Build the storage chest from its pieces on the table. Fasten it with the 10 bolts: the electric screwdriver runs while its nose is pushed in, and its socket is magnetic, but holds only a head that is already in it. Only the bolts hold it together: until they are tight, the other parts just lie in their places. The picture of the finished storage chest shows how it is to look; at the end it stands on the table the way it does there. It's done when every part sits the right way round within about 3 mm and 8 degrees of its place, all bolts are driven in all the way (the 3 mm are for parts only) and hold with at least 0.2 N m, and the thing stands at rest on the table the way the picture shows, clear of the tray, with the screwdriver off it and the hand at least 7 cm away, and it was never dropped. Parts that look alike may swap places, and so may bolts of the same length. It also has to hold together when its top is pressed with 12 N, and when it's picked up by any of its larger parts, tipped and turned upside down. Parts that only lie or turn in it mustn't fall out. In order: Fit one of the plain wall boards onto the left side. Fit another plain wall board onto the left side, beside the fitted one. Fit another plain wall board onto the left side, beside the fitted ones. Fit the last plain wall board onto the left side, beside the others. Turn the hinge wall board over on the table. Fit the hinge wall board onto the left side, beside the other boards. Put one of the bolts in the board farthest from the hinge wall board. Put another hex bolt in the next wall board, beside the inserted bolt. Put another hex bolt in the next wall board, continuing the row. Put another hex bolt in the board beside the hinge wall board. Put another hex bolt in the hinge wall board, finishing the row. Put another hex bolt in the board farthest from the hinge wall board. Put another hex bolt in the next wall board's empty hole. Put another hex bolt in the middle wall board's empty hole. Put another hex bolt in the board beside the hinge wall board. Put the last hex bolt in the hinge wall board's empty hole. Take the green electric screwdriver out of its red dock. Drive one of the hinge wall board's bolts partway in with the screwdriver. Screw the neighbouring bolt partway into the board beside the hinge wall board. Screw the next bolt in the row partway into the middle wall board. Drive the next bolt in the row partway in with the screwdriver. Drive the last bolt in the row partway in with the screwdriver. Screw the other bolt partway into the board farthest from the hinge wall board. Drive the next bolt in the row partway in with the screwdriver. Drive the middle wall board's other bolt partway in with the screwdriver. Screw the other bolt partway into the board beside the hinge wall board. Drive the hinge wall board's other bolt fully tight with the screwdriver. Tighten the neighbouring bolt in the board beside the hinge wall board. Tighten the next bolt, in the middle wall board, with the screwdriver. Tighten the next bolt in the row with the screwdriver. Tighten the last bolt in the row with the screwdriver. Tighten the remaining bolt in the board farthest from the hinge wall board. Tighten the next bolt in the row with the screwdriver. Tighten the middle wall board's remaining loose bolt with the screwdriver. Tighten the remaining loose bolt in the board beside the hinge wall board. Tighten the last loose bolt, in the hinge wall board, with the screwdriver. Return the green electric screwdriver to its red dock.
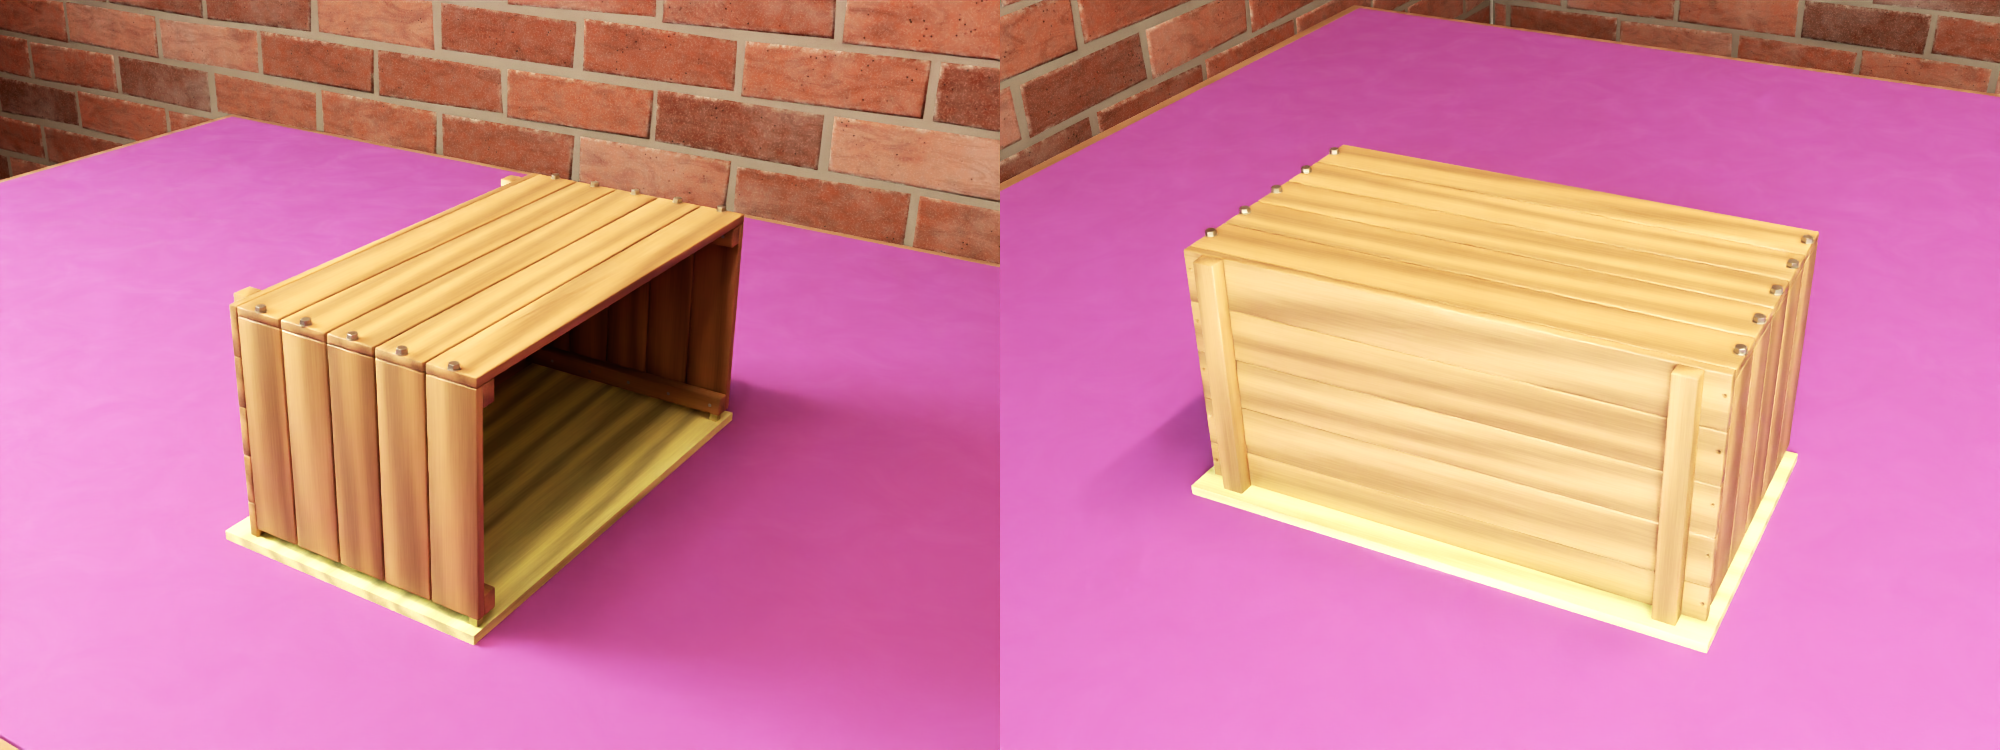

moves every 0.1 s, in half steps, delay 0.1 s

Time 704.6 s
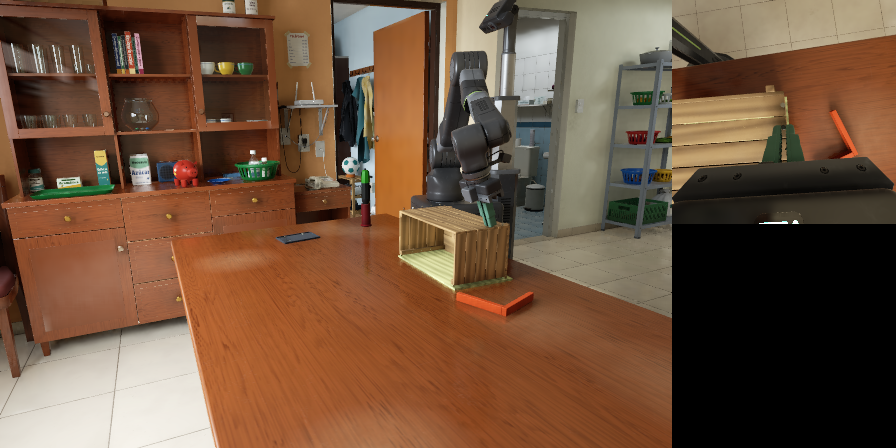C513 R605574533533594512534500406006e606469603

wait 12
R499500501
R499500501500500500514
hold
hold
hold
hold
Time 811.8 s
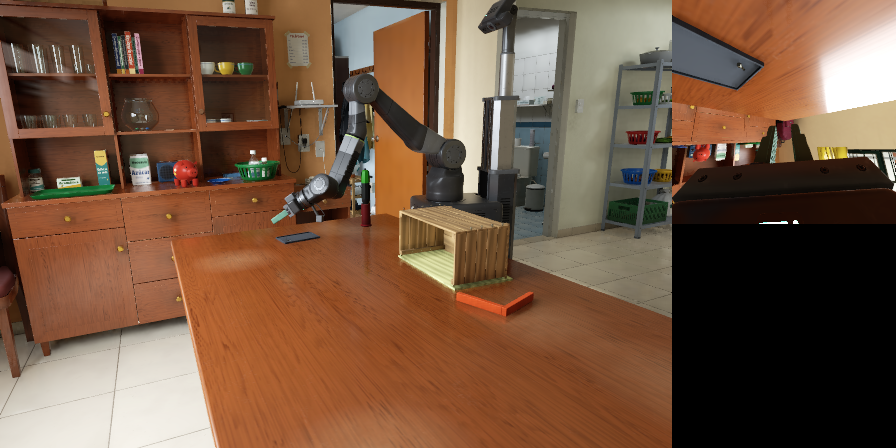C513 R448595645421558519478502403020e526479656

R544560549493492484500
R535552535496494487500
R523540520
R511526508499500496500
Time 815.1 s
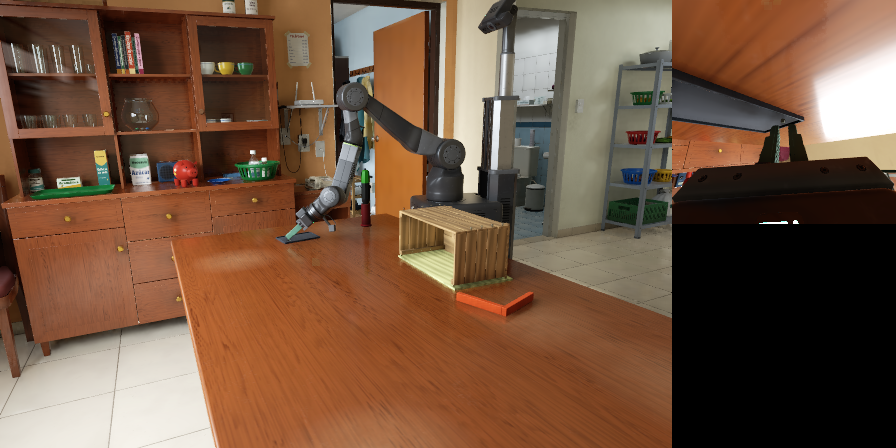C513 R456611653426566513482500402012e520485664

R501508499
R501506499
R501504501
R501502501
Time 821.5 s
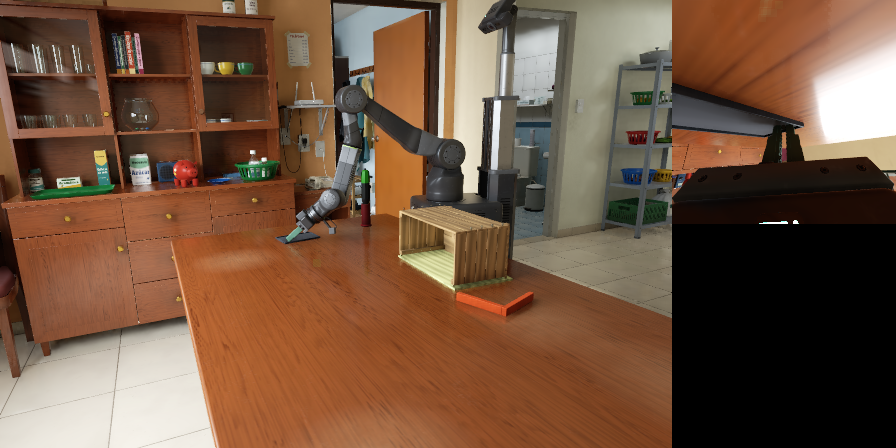C513 R456612652426566513483500402006e519486663

R480456489503504508500
R463440477507506513500
R450432468509510517500
R446426461509514520500
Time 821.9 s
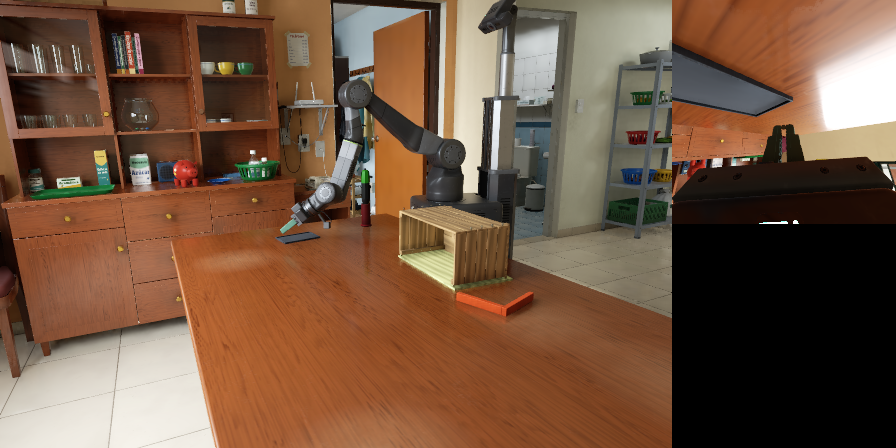C513 R448600648421558519478502403006e524482657

R449422455509516520500
R459422448510520518500
R472424441510524516500
R493432434507526507500
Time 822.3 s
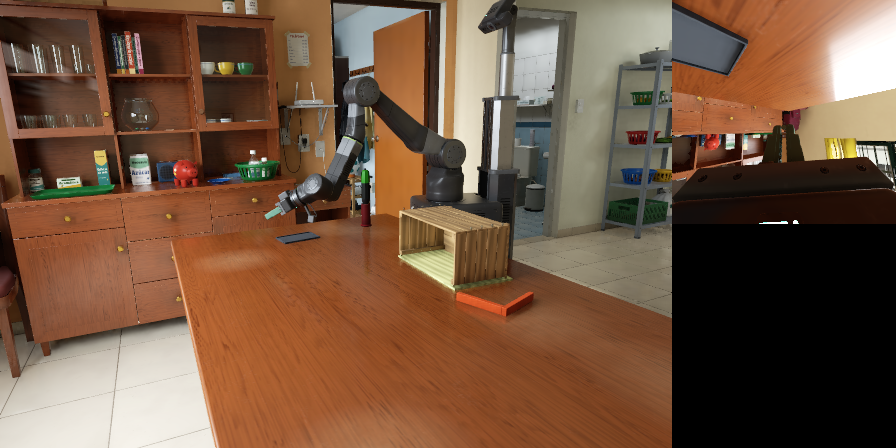C513 R438583636418546535463505407006e530481644

R515442428504528499500
R537458424503526492500
R552474419499522484500
R563488419497518477500
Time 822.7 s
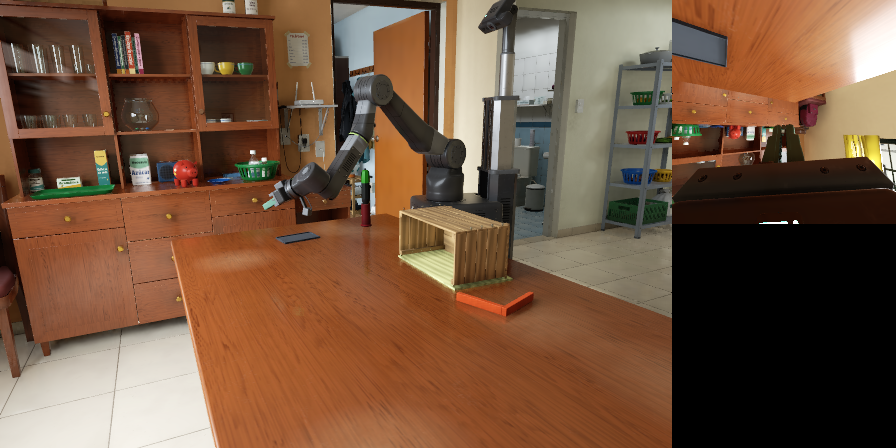C513 R447574617431552551446510416006e539481628

R572496422497514475500
R576504423494510472500
R579506426493506470500
R580508428493504470500
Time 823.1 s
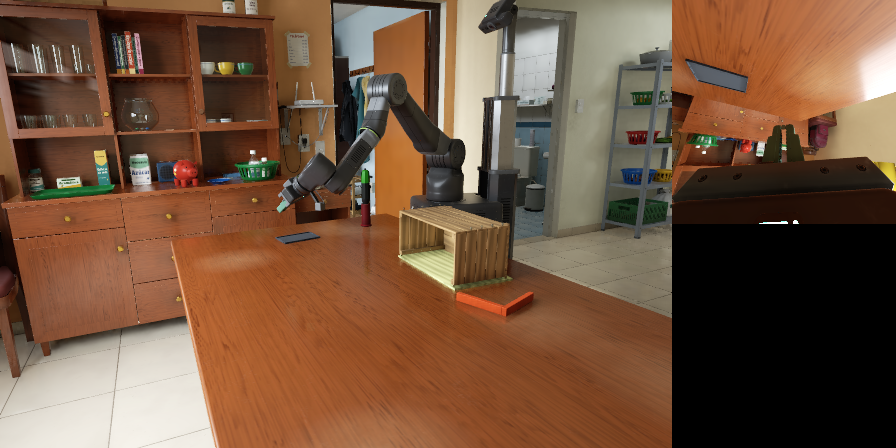C513 R461575602445565552444518419006e549481618

R579508429493502470500
R579508429490498470500
R580508428490496470500
R580508430491494469500
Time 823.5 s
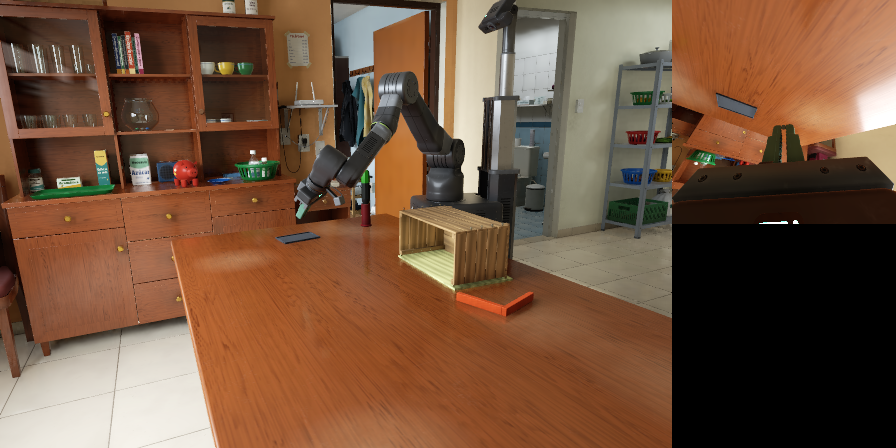C513 R479577585461579547449525417006e557481611

R582510435491494469500
R583506436490492470500
R586504436490490470500
R587502438490490470500
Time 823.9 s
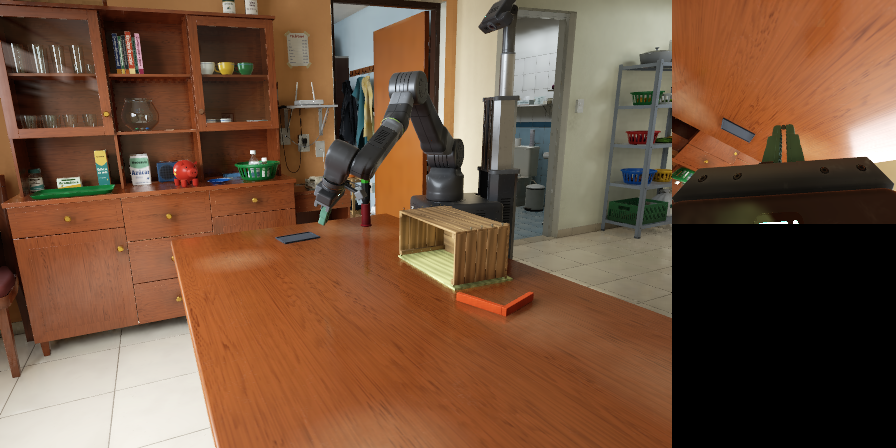C513 R500579568480590539463530412006e564482607

R586502439491488472500
R586500442491486472500
R590496443489486472500
R593490443489486472500
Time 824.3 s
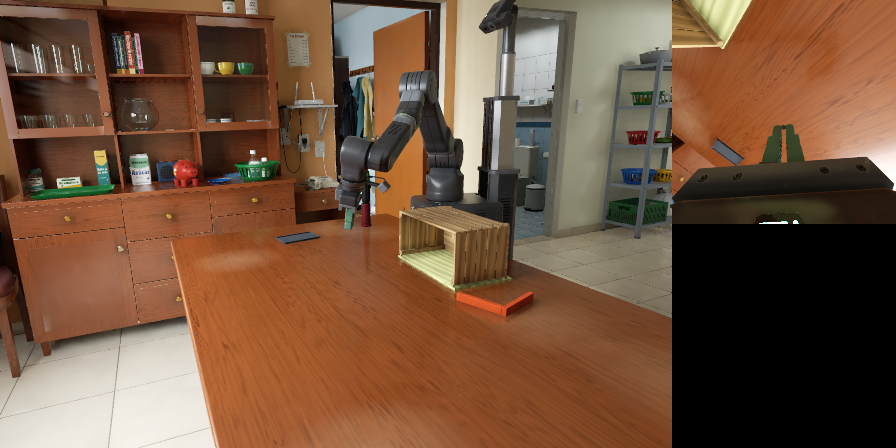C513 R517579556494595532477530407006e570482603

R593486443489484472500
R593488446489484472500
R593486449489484472500
R595484450489482472500
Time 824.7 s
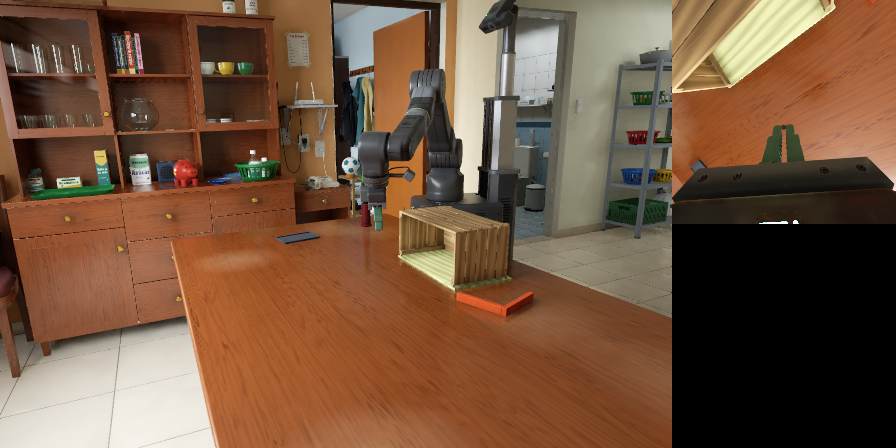C513 R540576542513596523498524403006e577481600

R597482453489480472500
R597480459489480472500
R596476460489482472500
R597472462489480472500
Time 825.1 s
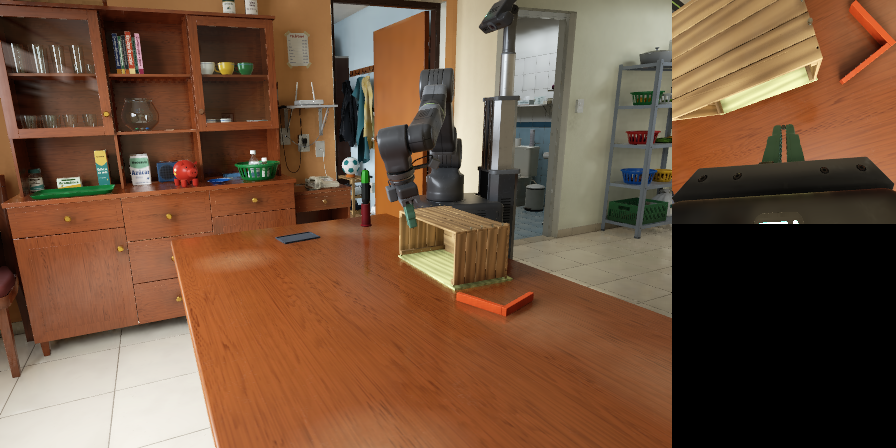C513 R559572533528594519515515402006e583481598

R597470464487480473500
R588478471487482476500
R571488477490484479500
R548502486494488486500
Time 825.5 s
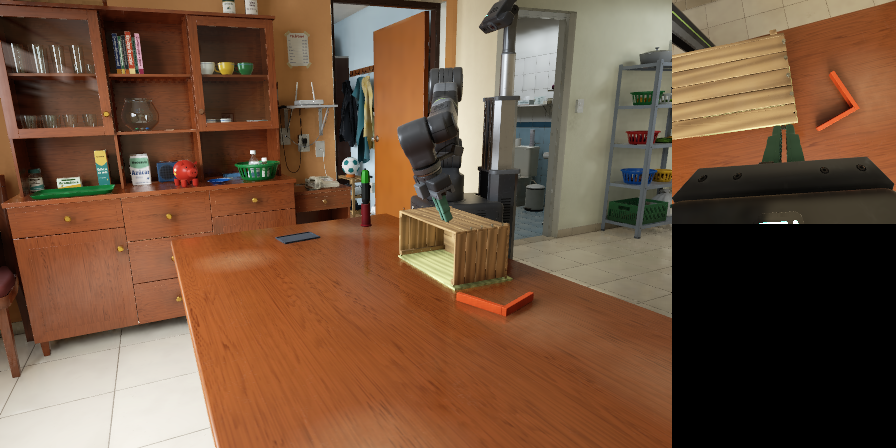C513 R579568526542589516531503405006e589481596

R527514493496494493500
R511516497497498497500
R503512500
R499506501
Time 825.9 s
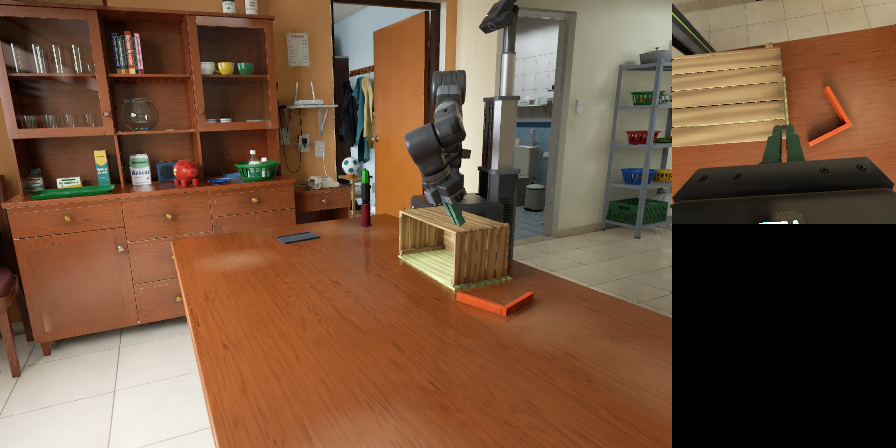C513 R582571524545588516534500406006e590483595

R500502503
hold
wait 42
R500502503
R500508503
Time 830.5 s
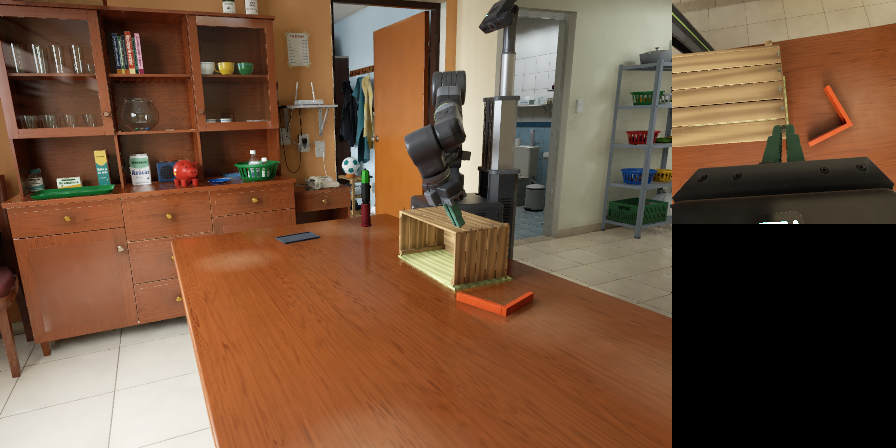C513 R582571524545588516534500406006e590483595

R499508501
R500506500
hold
R500500503
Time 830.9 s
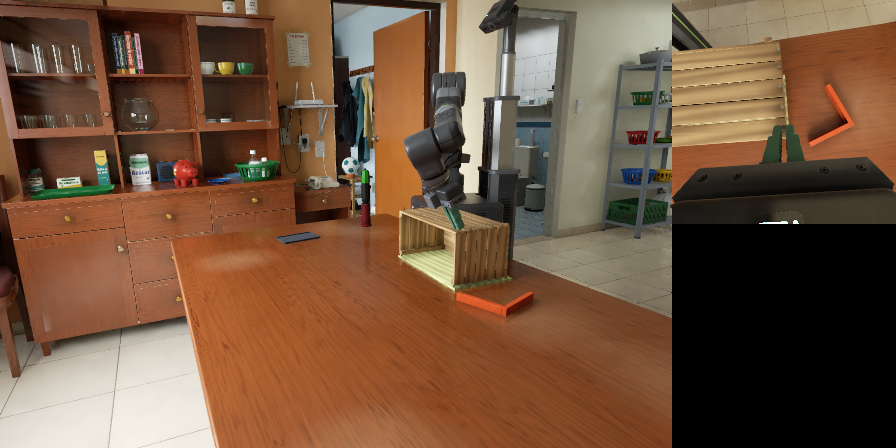C513 R582573524545588516534500406006e590484594

R500500503
hold
hold
hold
R500500503
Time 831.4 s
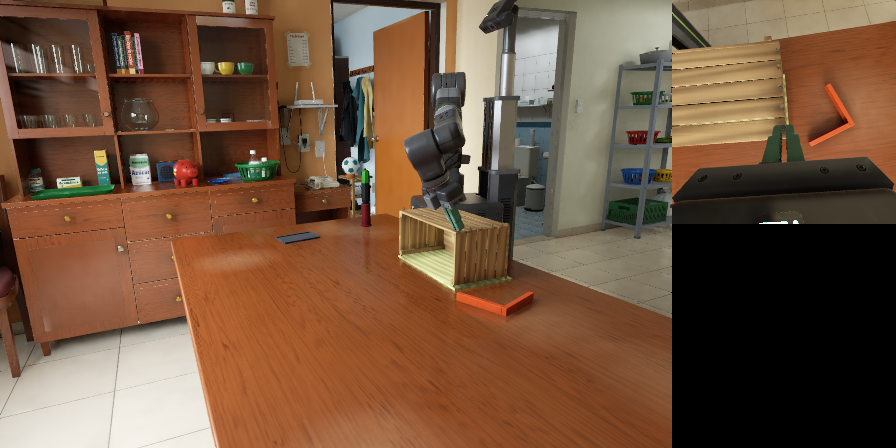C513 R582574524545588516534500406006e589484594

hold
hold
R500500503
hold
R499502501
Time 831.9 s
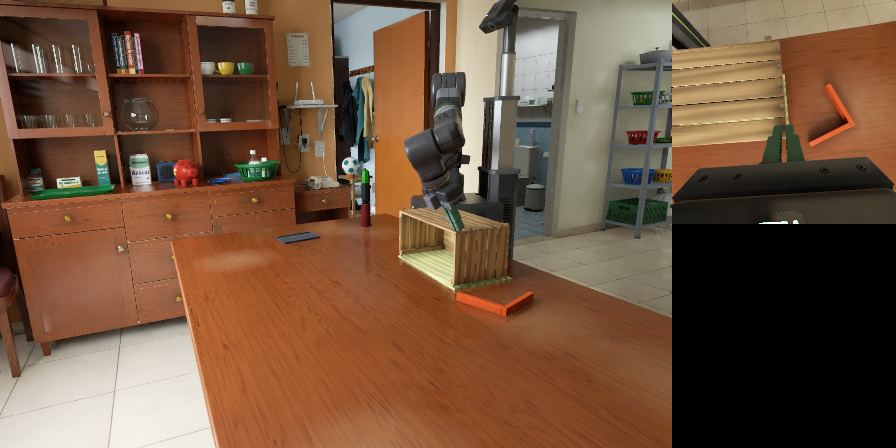C513 R582574524545588516534500406006e589485594

R499500501
hold
R500498503500500500500
hold
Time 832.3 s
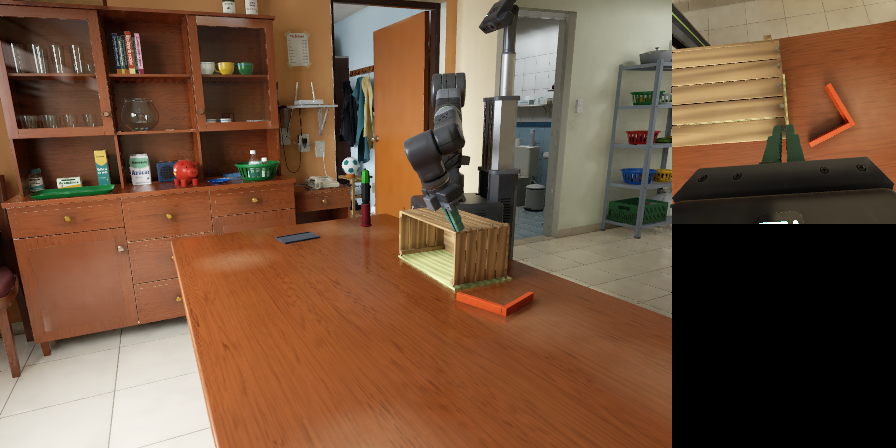C513 R582574524545588516534500406006e589485594

hold
hold
hold
hold
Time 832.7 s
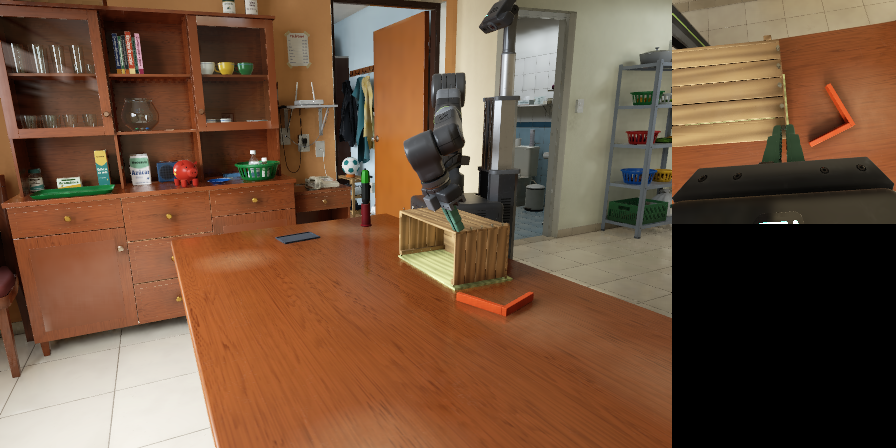C513 R582574524545588516534500406006e589485594

hold
hold
hold
hold
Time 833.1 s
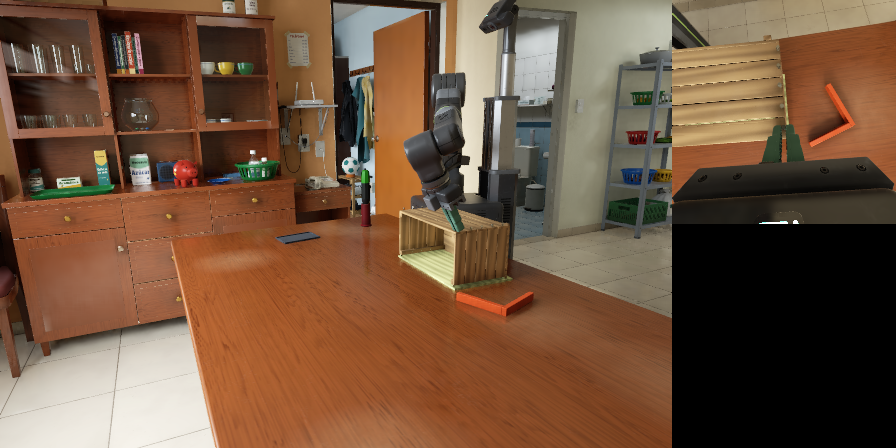C513 R582574524545588516534500406006e589485594

hold
hold
hold
hold
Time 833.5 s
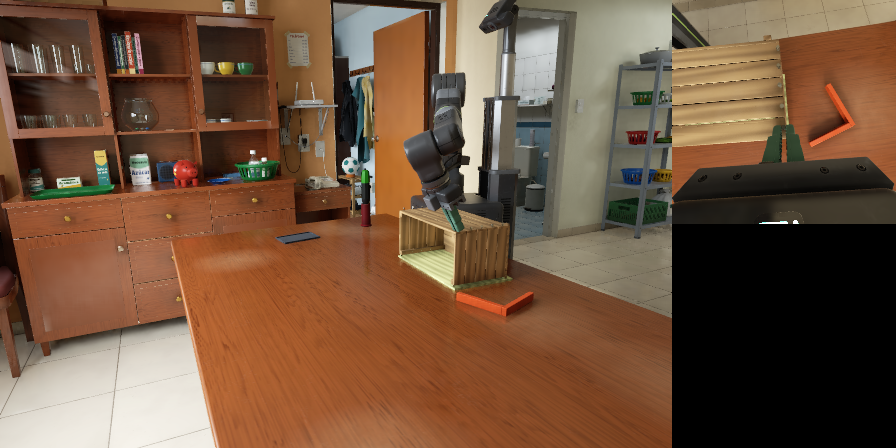C513 R582574524545588516534500406006e589485594

hold
hold
hold
hold
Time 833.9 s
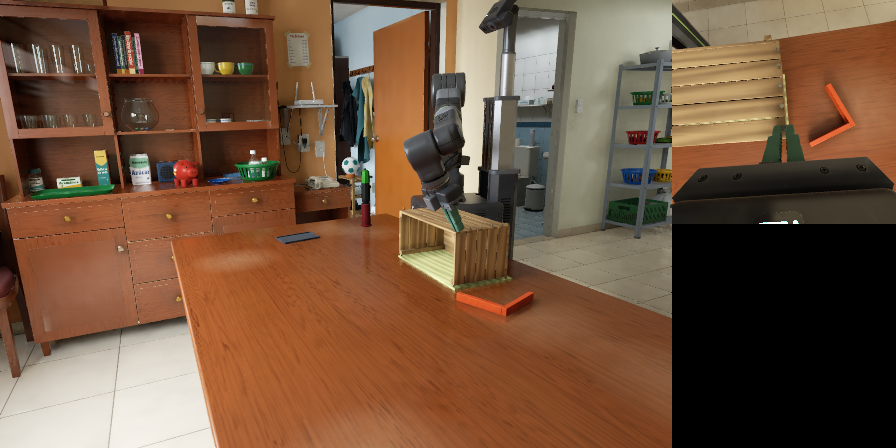C513 R582574524545588516534500406006e589485594

hold
hold
hold
hold
